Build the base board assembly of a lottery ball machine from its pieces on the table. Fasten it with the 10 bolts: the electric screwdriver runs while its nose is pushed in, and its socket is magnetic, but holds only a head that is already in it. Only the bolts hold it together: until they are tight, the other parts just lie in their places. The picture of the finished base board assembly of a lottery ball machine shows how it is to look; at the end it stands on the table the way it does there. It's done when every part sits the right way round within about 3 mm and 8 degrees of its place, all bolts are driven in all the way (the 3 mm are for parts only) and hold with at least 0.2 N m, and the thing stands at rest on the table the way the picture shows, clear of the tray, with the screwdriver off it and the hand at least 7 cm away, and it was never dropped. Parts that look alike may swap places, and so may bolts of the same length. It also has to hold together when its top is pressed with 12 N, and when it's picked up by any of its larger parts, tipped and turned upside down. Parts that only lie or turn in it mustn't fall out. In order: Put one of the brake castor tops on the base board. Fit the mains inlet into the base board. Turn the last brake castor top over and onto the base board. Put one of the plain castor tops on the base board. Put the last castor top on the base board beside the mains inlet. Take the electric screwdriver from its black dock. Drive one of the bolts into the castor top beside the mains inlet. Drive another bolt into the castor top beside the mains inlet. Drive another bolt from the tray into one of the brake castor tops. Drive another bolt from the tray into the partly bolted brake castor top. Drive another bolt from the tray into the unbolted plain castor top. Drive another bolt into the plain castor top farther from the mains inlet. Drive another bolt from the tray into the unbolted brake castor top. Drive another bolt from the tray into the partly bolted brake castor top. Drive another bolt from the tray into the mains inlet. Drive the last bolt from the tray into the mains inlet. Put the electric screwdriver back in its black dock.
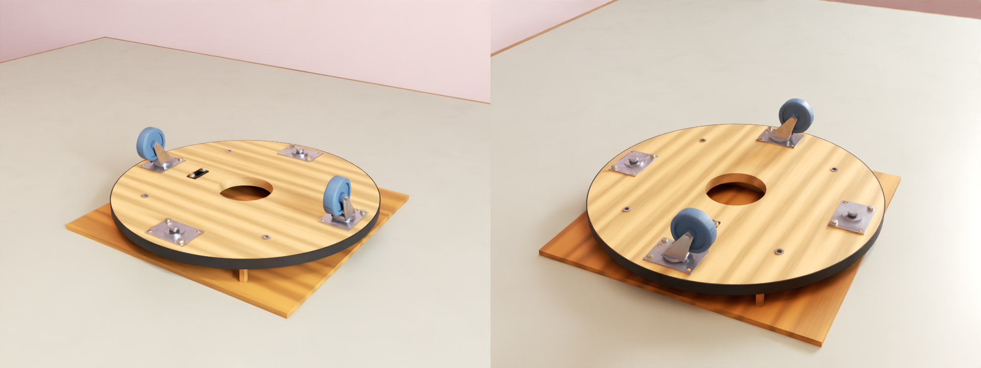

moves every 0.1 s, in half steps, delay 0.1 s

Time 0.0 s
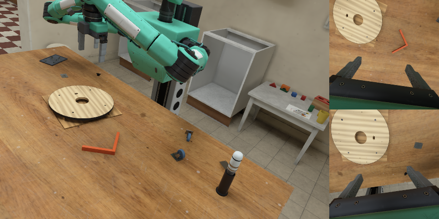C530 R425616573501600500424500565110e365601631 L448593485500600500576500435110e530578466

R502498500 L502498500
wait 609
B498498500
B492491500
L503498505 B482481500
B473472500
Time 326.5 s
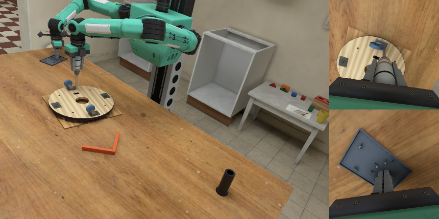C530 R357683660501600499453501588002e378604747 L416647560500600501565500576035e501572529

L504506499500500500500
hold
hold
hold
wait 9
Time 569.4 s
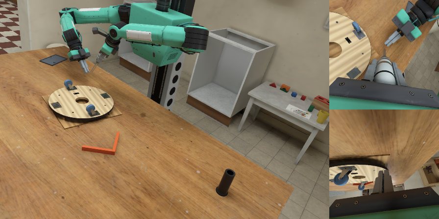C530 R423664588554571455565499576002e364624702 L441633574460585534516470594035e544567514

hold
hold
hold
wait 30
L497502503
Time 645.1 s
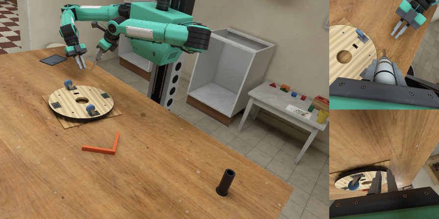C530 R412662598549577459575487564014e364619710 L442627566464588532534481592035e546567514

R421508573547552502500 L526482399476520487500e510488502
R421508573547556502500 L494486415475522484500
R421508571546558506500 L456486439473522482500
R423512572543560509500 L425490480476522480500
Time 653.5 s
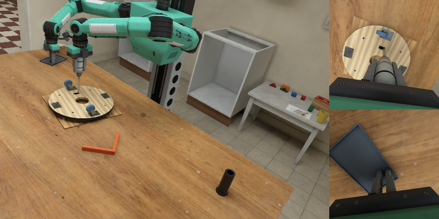C530 R356683642501600500570499429009e370608732 L421644550500600500565500576035e508567525

L502496500
L502498498
hold
hold
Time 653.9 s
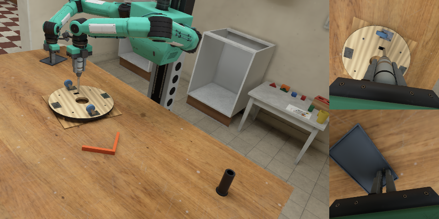C530 R356683642501600500570499429009e370608732 L421645551500600501565500576035e508567525

hold
hold
hold
hold
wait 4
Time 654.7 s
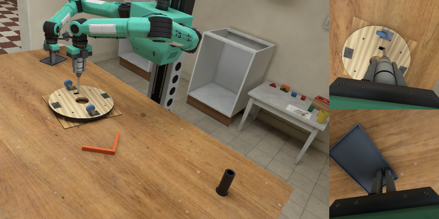C530 R356683642501600500570499429009e370608732 L421645551500600501565500576035e508567525

R502502500500500500491
L504500501
L502502500
L500502498
hold
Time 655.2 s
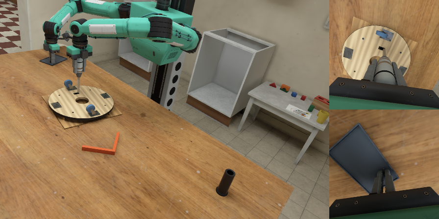C530 R356683642501600500570499429006e370608732 L421645551500600500565500576035e508567525

R504498501 L504498501
R502498500
R496496501 L502500502
R491496502 L500500502
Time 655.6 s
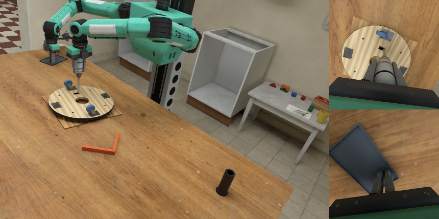C530 R356683642501600500570499429006e370608732 L421645551500600501565500576035e508567525

R491498504 L502502500
R495500503 L504506499
R500500502 L504508499
R500502500500500500514 L502508500
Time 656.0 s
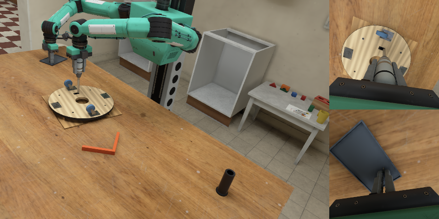C530 R354683643501600500570499429006e370608733 L421646551500600500565500576035e508568525

R500502500500500500505 L502508500
hold
hold
hold
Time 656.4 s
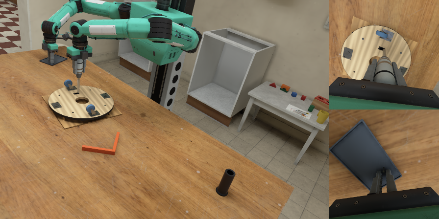C530 R354683643501600499570499429011e370608733 L421646551500600500565500576035e508568525

hold
R502500500
R502498500
R505498503 L504508501
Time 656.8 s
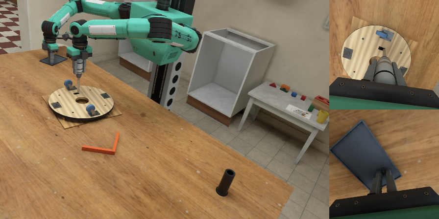C530 R354683643501600500570499429011e370608733 L421646551500600500565500576035e508568525

R514498511
R519498516
R519498516
R514500511500500500503
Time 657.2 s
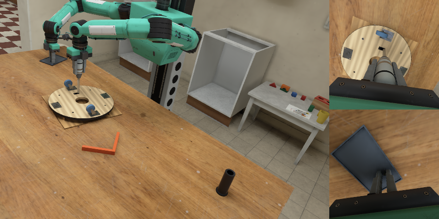C530 R356683645501600499570499429011e371607735 L421646551500600500565500576035e508568525

R509500506500500500503
R503502503502500500496 L504508499
hold
hold
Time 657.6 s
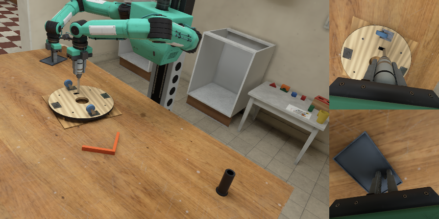C530 R357683646500600500570500429009e372607736 L421646551499600501565500576035e508568525

R504502499
hold
hold
L504508501
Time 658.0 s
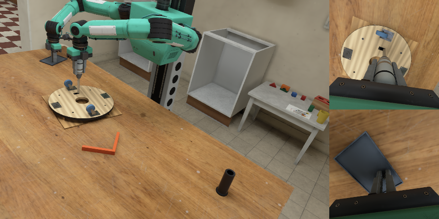C530 R357683646500600500570500429009e372607736 L421647551499600501565500576035e508568525

L502508500
hold
hold
hold
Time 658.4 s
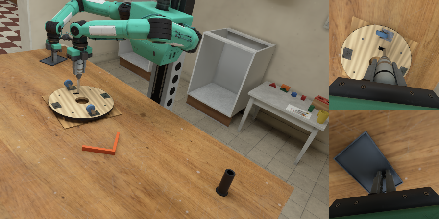C530 R357683646500600500570500429009e372607736 L421647551500600500565500576035e508568525

hold
hold
hold
hold
